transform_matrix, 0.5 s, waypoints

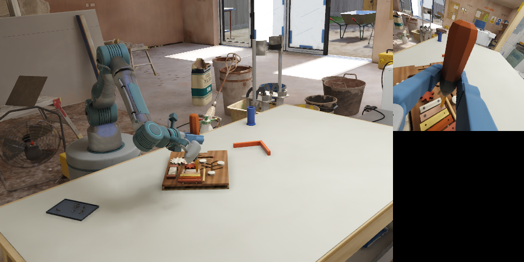R 610 67 168, -8 94 -33, 100 9 0, 33. Base. Camera 1688 -878 713, -71 62 -34, 67 74 -5
matrix: -0.031 0.996 -0.082 0.610 0.330 0.087 0.940 0.067 0.943 0.002 -0.332 0.168; gripper: 0.033
base: 0.000 0.000 0.000

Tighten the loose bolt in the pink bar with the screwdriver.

matrix: -0.029 0.996 -0.082 0.610 0.330 0.087 0.940 0.067 0.944 0.000 -0.331 0.165; gripper: 0.020
